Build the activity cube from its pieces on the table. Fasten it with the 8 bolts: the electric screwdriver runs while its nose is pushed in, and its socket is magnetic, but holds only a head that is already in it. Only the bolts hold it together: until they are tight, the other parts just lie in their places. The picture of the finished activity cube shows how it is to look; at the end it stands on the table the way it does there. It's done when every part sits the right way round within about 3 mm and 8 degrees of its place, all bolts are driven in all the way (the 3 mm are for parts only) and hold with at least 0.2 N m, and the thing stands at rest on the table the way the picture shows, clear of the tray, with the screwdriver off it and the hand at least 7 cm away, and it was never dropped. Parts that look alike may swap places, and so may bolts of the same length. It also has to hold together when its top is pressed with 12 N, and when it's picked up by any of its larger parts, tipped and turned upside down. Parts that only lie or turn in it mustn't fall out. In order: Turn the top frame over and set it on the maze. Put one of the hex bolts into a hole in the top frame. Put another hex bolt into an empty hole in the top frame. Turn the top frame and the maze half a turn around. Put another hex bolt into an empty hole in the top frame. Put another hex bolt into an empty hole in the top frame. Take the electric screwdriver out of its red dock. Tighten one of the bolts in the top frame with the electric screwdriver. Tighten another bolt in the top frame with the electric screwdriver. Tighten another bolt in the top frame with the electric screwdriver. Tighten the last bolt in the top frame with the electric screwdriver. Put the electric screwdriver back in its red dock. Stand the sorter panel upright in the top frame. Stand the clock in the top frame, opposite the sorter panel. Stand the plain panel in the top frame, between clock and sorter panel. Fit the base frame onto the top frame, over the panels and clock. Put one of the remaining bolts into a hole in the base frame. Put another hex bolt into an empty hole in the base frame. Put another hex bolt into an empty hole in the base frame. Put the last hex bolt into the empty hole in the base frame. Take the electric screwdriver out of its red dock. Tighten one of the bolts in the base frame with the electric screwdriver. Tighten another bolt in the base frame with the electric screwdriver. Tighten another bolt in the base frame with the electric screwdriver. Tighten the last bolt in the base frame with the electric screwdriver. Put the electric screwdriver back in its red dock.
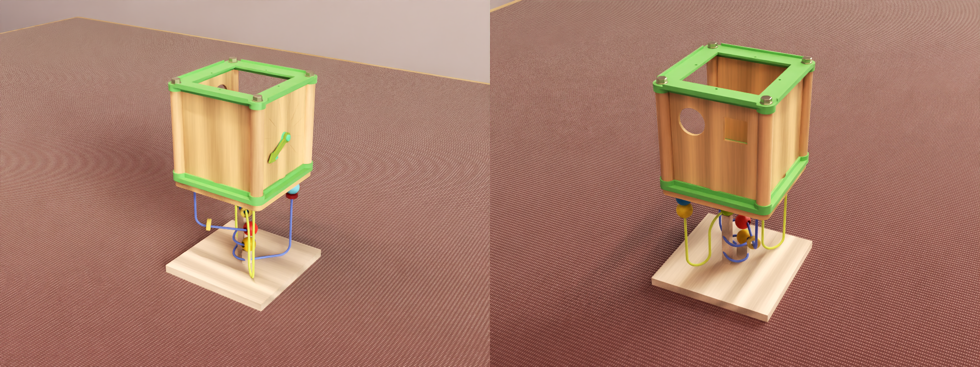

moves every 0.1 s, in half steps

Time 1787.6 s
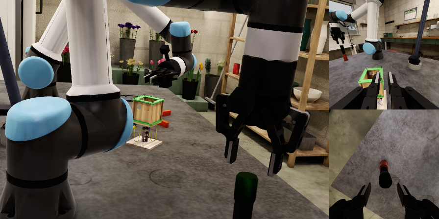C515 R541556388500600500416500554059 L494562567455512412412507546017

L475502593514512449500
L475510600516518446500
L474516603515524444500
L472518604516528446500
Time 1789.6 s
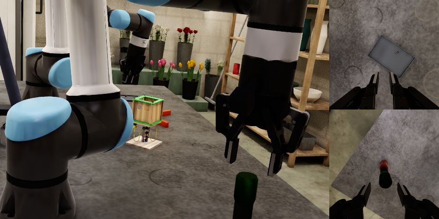C515 R541556388500600500416500554059 L466587680480598509576510564024

L477542576526544497500
L483548557522534499500
L491550534515520499496
L497548515507510501500
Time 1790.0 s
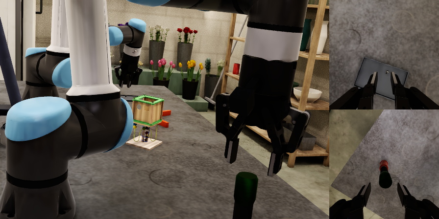C515 R541556388500600500416500554059 L463597692486596526590501544028

L498536505
L498526501
L499514498
hold
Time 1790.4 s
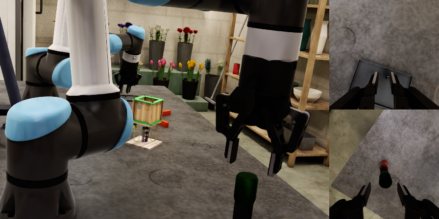C515 R541556388500600500416500554059 L463602693486595527590501543026

hold
hold
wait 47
L500500500502500499503
L501502502500508500500
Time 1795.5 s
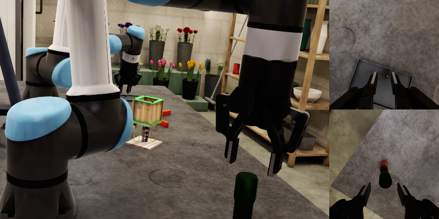C515 R541556388500600500416500554059 L463602693487595528591500542028

L504502503500520500487
L505504504499536498500
L507504508499550498496
L507506508500552500500
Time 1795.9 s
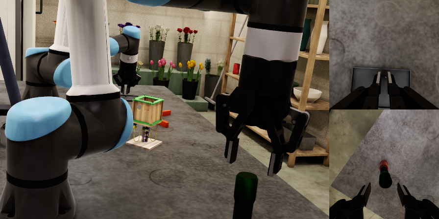C515 R541556388500600500416500554059 L464603694494595530598501518012

L507506505502548499500
L505508504502536499500
L504510503502518499500
L500510500
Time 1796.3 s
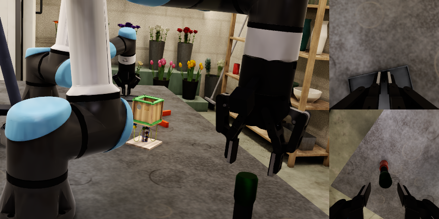C515 R541556388500600500416500554059 L465605695502595531600500492012

L500508500500500500488
hold
L500502500
hold
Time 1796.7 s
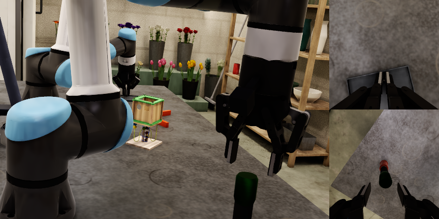C515 R541556388500600500416500554059 L465606695502595531600500492006

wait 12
L500496500
L500490500
L503478496500498500500
L503466489498496501500
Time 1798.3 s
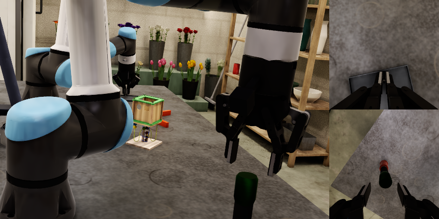C515 R541556388500600500416500554059 L465604695502595531600501493006

L511458474493488504500
L520460457489478506500
L528458437487466509500
L532460421482458512500
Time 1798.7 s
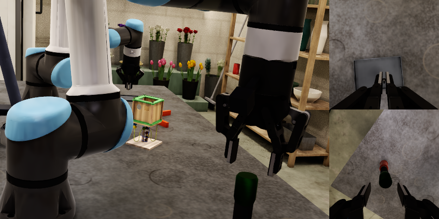C515 R541556388500600500416500554059 L469595686494597525600504509006

L535460413481454515500
L533460409482454517500
L535462409484454520500
L539462408486452521500
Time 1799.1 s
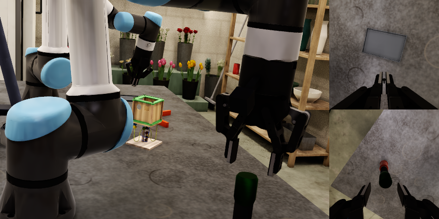C515 R541556388500600500416500554059 L476586666477597509590518540006

L540466410487452523500
L539466408489452526500
L540468406490454528500
L541468403493456529500
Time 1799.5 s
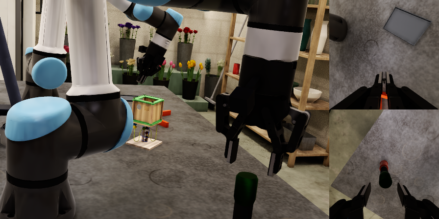C515 R541556388500600500416500554059 L484578646460591494567534566006

L541470403494456531500
L539470404497456533500
L537472405498458535500
L537474405499460537500
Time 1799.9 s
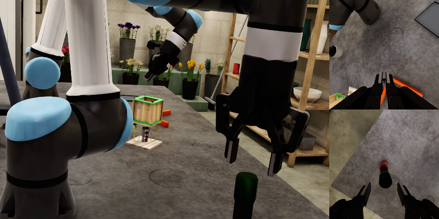C515 R541556388500600500416500554059 L492572626445580479534545582006

L541474403500460538500
L544474404503464539500
L544476404505466543500
L540480406505466543500
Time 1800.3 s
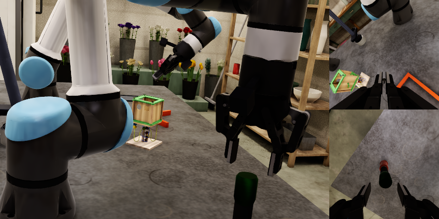C515 R541556388500600500416500554059 L499566607433567467503546589006

L542482405508468544500
L541480403509470545500
L540482401510472547500
R500500500 L540484401510476547500
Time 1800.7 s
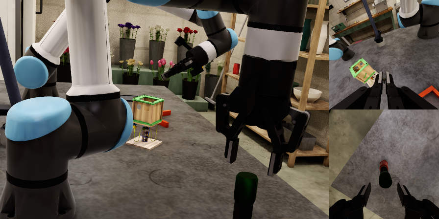C515 R541556388500600500416500554059 L508561584423545455467532589006

L540488401510478549500
L539492404510480549500
L529498411510484544500
L516506425508488536500
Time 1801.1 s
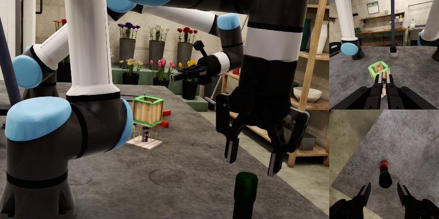C515 R541556388500600500416500554059 L516558564418523448449509585006

L500516441504492525500
L483528457501496515500
L474532469
L474530478
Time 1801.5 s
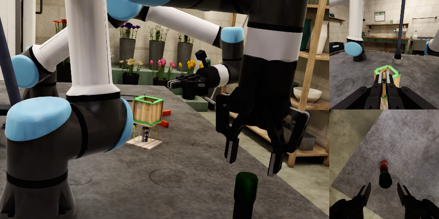C515 R541556388500600500416500554059 L513563554417514446445500584006

L479522482
L484514488
L491506496
L497502499
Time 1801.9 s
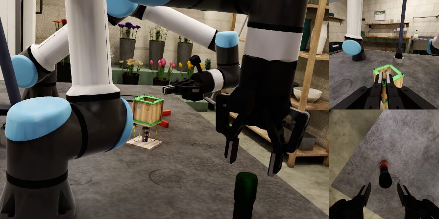C515 R541556388500600500416500554059 L509566551417514446445500584006

hold
hold
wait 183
L500502500500498500500
L499504498
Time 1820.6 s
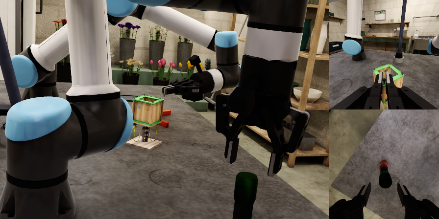C515 R541556388500600500416500554059 L509566551418514445445500583006

L499506498500496500500
L496508497499494498500
L496508497499492498500
L496508497
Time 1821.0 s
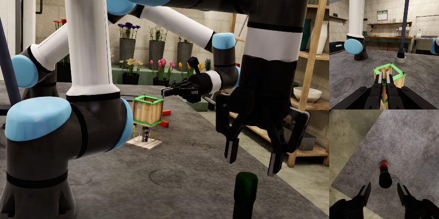C515 R541556388500600500416500554059 L508568550420514442441501581006

L500504500500496500500
L500502500
hold
hold
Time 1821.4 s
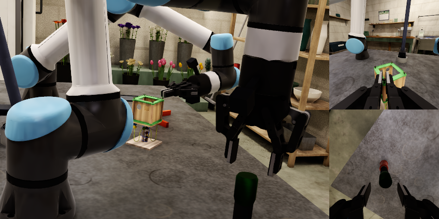C515 R541556388500600500416500554059 L508569550421514440440501580006

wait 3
L500502500500498500500
L500502500500496500500
L500502500
L500504500
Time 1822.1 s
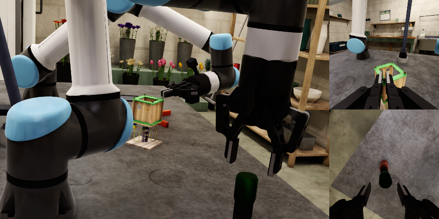C515 R541556388500600500416500554059 L508569550422514439439501579006

hold
hold
hold
L499502498
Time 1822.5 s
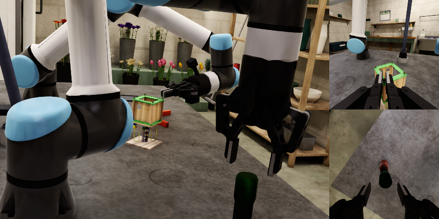C515 R541556388500600500416500554059 L508569550422514439439501579006

hold
hold
L497502499
hold
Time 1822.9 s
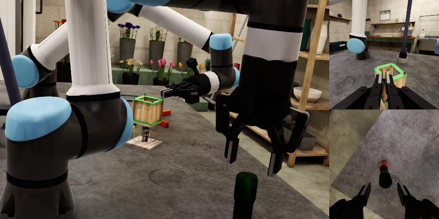C515 R541556388500600500416500554059 L508569550422514439439501579006

L499502498
L499500498
hold
L499502498
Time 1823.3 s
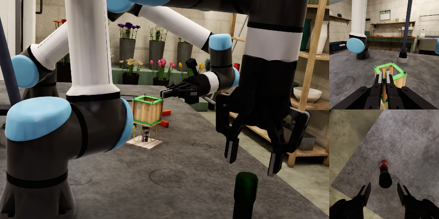C515 R541556388500600500416500554059 L508569550422514439439501579006

L500504500
hold
L501502502
hold
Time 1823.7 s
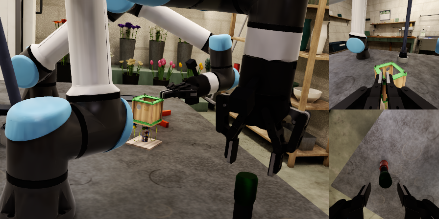C515 R541556388500600500416500554059 L508570550422514439439501579006

L500502500
L500504500
hold
hold
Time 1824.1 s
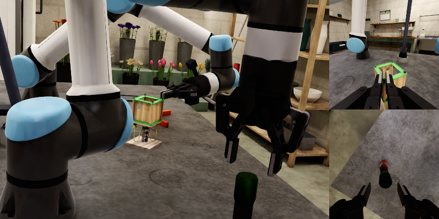C515 R541556388500600500416500554059 L508570550422514439439501579006

hold
hold
hold
hold
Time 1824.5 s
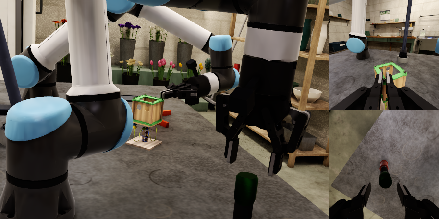C515 R541556388500600500416500554059 L508570550422514439439501579006

hold
hold
hold
hold
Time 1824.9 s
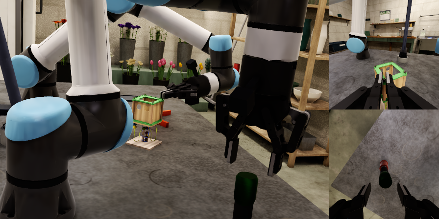C515 R541556388500600500416500554059 L508570550422514439439501579006

hold
hold
hold
hold
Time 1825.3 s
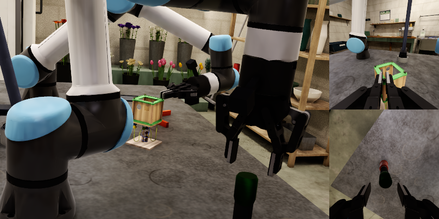C515 R541556388500600500416500554059 L508570550422514439439501579006

hold
hold
hold
hold
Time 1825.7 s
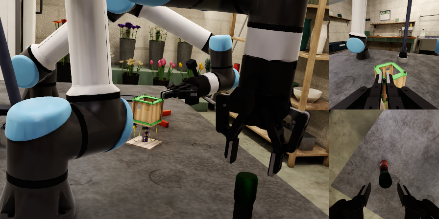C515 R541556388500600500416500554059 L508570550422514439439501579006

hold
hold
hold
hold
